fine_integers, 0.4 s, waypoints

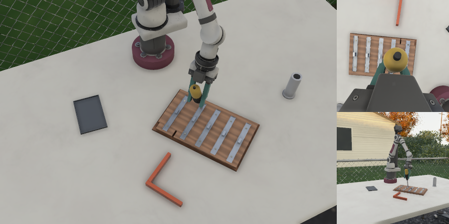R 363 -1 133, 17 -24 -96, -81 -58 0, 33. Camera 942 -368 1071, -51 23 -83, 42 91 0
36303,-125,13335,26516,-13637,3950,3278

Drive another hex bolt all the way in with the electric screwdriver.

35283,1433,13932,25700,-13192,5664,0
